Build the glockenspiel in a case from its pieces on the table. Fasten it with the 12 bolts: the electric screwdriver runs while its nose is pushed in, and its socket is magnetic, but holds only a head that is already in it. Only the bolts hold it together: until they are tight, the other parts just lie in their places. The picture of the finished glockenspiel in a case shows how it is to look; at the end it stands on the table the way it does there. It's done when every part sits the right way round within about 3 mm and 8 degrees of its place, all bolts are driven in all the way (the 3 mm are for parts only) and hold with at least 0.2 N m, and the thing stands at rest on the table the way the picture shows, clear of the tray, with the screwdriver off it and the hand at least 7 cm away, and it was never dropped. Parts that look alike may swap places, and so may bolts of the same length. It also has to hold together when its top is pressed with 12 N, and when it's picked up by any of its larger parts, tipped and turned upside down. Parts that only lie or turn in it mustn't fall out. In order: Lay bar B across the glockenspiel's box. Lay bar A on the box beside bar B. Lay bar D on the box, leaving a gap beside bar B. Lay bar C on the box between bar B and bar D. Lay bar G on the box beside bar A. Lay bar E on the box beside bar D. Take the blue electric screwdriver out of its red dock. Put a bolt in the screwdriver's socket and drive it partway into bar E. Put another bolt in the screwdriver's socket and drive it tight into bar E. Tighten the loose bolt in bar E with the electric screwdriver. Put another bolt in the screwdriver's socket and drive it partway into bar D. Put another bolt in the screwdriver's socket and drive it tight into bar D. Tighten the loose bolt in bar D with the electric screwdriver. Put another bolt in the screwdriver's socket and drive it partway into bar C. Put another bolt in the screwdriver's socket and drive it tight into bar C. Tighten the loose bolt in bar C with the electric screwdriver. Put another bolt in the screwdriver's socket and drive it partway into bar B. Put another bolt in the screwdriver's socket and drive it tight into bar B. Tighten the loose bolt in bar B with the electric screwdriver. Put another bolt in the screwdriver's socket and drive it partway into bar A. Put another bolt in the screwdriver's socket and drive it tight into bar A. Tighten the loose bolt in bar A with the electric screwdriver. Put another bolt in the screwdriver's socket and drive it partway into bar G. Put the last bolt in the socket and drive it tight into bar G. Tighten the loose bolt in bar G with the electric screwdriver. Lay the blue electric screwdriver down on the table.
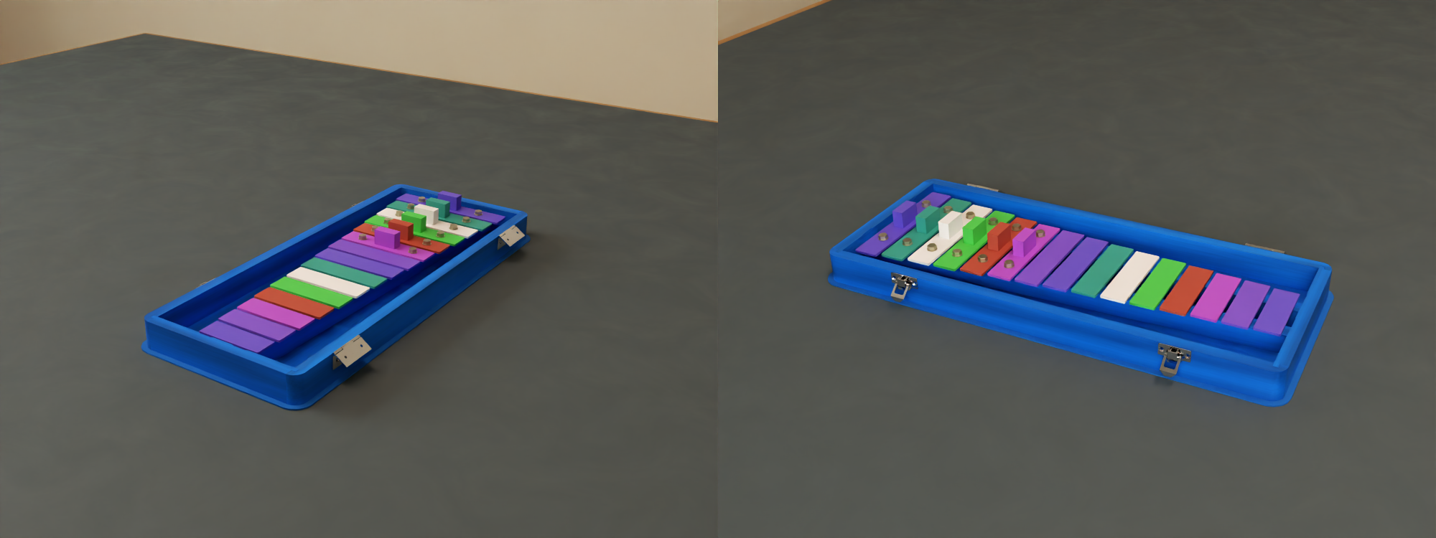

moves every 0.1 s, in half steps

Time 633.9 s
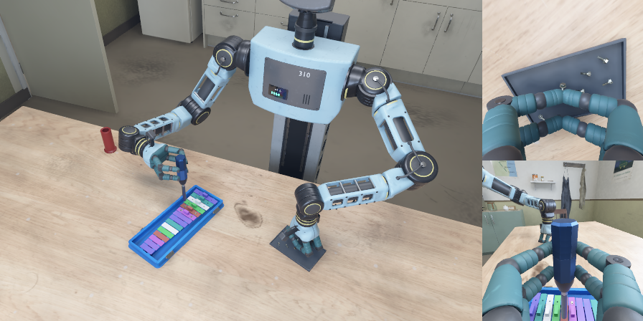C542 R458706463583506445445504417022t519483629i519521631m481521631r481483629e461709553 L553741423512599503447504585000t518505608i519495608m481495609r481505608e622678442

R547502439527516481500 L452474524478492530500
R560504420537520474500 L421490539467486548500
R567506406540524468500 L400504550458482561500
R572506399544526467500 L393508556457484564500
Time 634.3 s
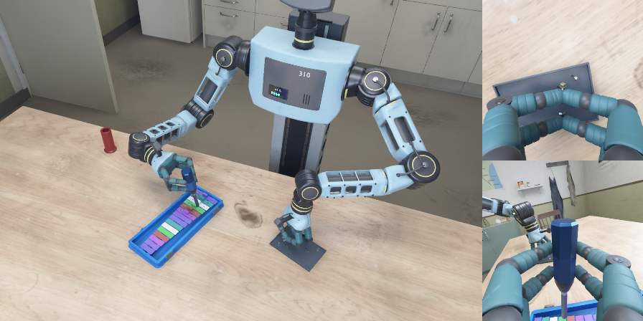C542 R467707451579506439439526425022t519483629i519521631m481521631r481483629e464711549 L543738428491599486441505580000t518505608i519495608m481495609r481505608e625680444

R574504398544528467500 L405508552460486556500
R576504397544528467500 L424504541469490543500
R576502397544528467500 L453502528480494529500
R576504397546528466500
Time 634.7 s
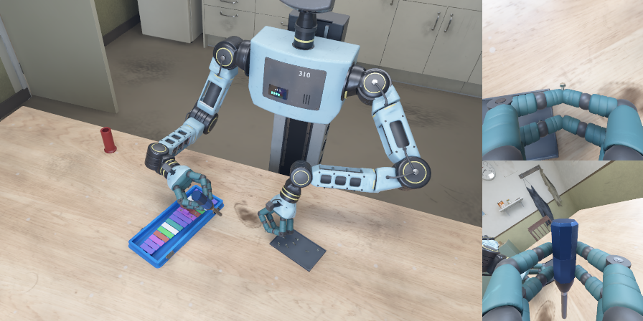C542 R479707434570509430438555445022t519483629i519521631m481521631r481483629e469712542 L530740435468589467434504575000t518505608i519496608m481495609r481505608e623687448

R575504395546528466500
R574508402543526469500
R571520425537522474500
R566534457527518481500
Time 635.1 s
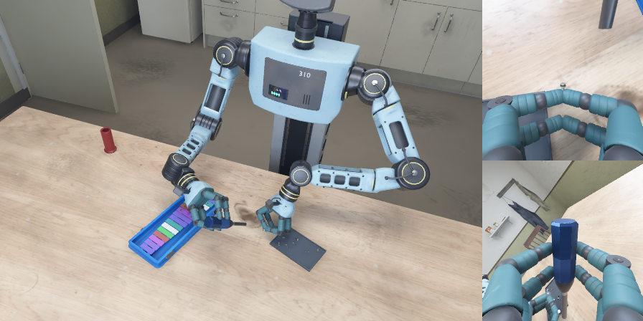C542 R492709418563516424444577470021t519483629i519520631m481521631r481483629e474712532 L529740436465587466434503575000t518505608i519496608m481495609r481505608e623688449

R553540487516512488500
R538540507
R523526511
hold
